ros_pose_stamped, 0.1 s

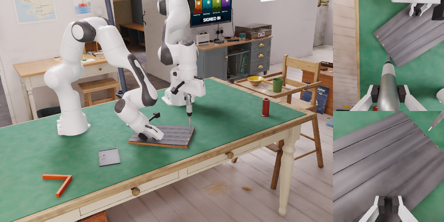R 470 -60 35, -5 62 -78, 98 18 8, 12. L 540 112 223, 0 0 -100, -98 -18 0, 30. Camera 1823 -744 797, -81 45 -38, 51 86 -5
right_pose: {position: {x: 0.4699, y: -0.0595, z: 0.0353}, orientation: {x: -0.592, y: -0.736, z: -0.239, w: 0.226}}
right_gripper: {position: 0.0116}
left_pose: {position: {x: 0.5396, y: 0.1119, z: 0.2232}, orientation: {x: -0.767, y: 0.641, z: 0.000, w: 0.001}}
left_gripper: {position: 0.0300}

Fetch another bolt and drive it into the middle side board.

right_pose: {position: {x: 0.4697, y: -0.0595, z: 0.0345}, orientation: {x: -0.592, y: -0.736, z: -0.239, w: 0.226}}
left_pose: {position: {x: 0.5397, y: 0.1118, z: 0.2241}, orientation: {x: -0.767, y: 0.641, z: 0.000, w: 0.001}}
left_gripper: {position: 0.0002}
